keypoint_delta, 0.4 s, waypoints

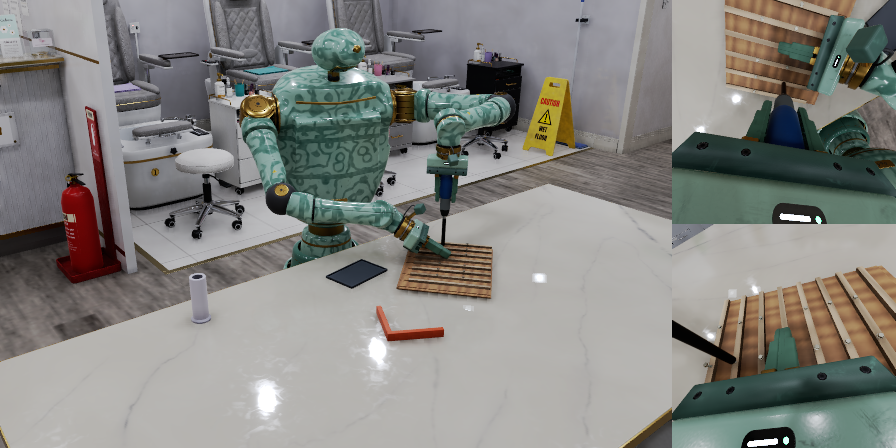R 306 784 1709, 85 48 -20, -22 0 -97, 0. L 309 643 1784, 0 100 -2, -97 0 23, 34. Base. Camera 816, 0 38 93, 100 0 0

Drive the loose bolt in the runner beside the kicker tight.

R501507499498505505495505496 L501508499532499493466500509
